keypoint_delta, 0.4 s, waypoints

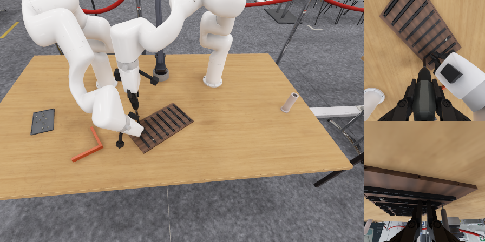R -160 715 543, 32 83 46, -83 0 56, 8. L -173 547 592, 0 100 0, -2 0 -100, 30. Camera 1514, 4 77 64, 100 -6 0

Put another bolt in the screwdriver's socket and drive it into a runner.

R500502501504500497496500502 L501502502501500529500500470
